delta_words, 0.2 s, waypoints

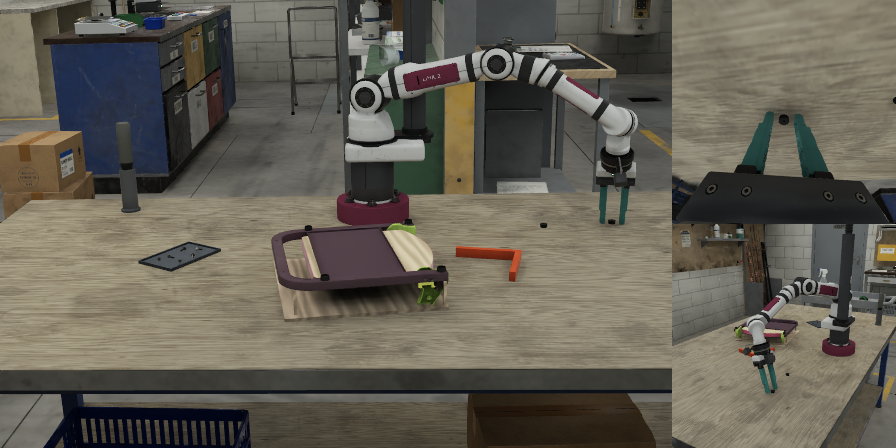R 601 619 1994, 8 95 30, -97 0 26, 30. Camera 635, -1 29 96, 100 3 0

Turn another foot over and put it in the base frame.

R left 1 down 2 away 1
